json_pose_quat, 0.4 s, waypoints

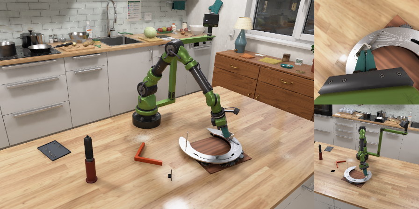R 430 196 62, 22 38 -90, 70 -70 -13, 6. Camera 1101 -796 747, -71 56 -42, 61 79 3
{"arm": {"position": [0.430, 0.196, 0.062], "rotation": [0.141, -0.905, -0.361, -0.178], "gripper": 0.006}}

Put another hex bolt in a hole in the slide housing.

{"arm": {"position": [0.430, 0.196, 0.064], "rotation": [0.140, -0.904, -0.361, -0.178], "gripper": 0.000}}
